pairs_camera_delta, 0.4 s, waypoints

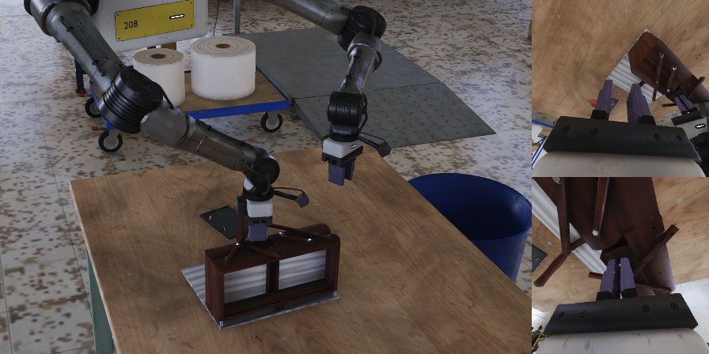R -19 130 1889, -2 88 47, 14 47 -87, 6. L 176 -2 1945, -2 88 47, -62 35 -70, 26. Base. Camera 1174, 2 -89 -46

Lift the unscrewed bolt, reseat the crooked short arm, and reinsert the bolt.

R: position x=+1 y=-3 z=-1 rotation rx=+0.1 ry=+0.0 rz=-0.2 grip=-6 | L: position x=+0 y=+0 z=+0 | base forward=+0 left=+0 turn_left=+0.0
